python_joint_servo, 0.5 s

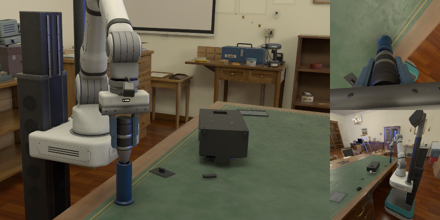R joints 52 24 98 0 59 0, 388 -416 157, 0 1 -100, -78 -62 -1, 37. Torso joints 380. Base. Camera 793 -1250 461, -33 91 -24, 94 35 3
arm.servo_j([0.905, 0.411, 1.710, 0.002, 1.023, -0.006])
arm.gripper.move(0.037)
torso.move(0.380)
base.move(0.000, 0.000, 0.000)

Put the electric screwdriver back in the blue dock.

arm.servo_j([0.903, 0.416, 1.722, 0.003, 1.006, -0.006])
arm.gripper.move(0.000)
